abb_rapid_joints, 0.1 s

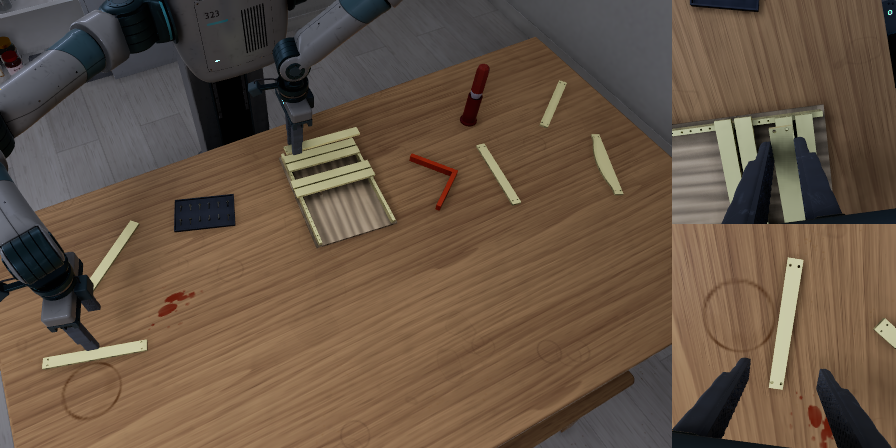R joints 98 58 -95 72 -86 93 -61, 663 -535 129, 0 0 -100, -96 27 0, 72. L joints 125 12 -120 131 -74 52 8, 395 21 112, 0 -2 -100, -99 10 0, 23. Torso joints 579. Base. Camera 1269 -336 1133, -50 27 -82, 46 89 2
T_ROB_R: MoveAbsJ [98.3,57.8,-94.7,71.9,-86.4,93.2,-60.5], vmax, fine, tool0;
T_ROB_R: g_MoveTo 72.1;
T_ROB_L: MoveAbsJ [125.3,12.3,-120.3,131.0,-73.7,51.9,7.9], vmax, fine, tool0;
T_ROB_L: g_MoveTo 23.3;
Set_torso [579.1];
Set_base [0.0,0.0,0.0];

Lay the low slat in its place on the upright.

T_ROB_L: MoveAbsJ [123.9,12.0,-121.4,129.9,-75.2,51.5,7.1], vmax, fine, tool0;
T_ROB_L: g_MoveTo 19.5;
Set_base [0.0,-0.1,0.0];
